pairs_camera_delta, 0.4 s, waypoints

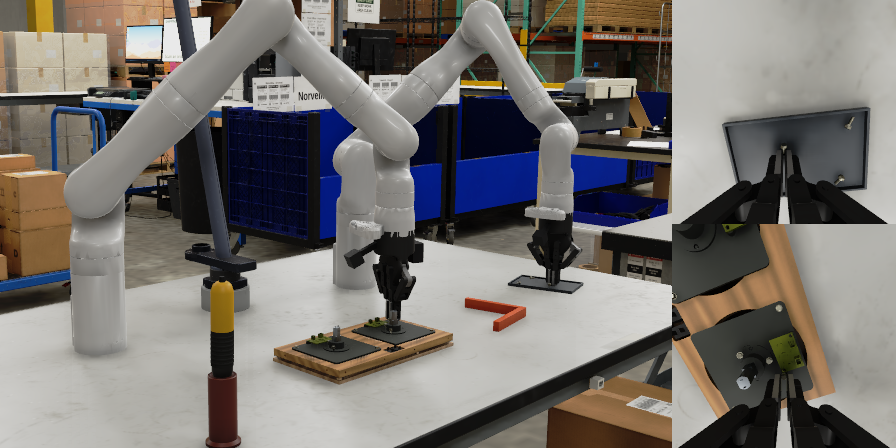R 106 153 1703, 0 98 18, -42 -16 89, 6. L 495 116 2103, 0 98 18, -80 -11 59, 2. Camera 1275, 1 -98 -18

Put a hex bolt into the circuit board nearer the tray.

R: position x=-2 y=+0 z=+0 rotation rx=-0.1 ry=-0.1 rz=+0.5 grip=+15 | L: position x=-1 y=+1 z=+1 rotation rx=+0.0 ry=-0.1 rz=+0.0 grip=-2
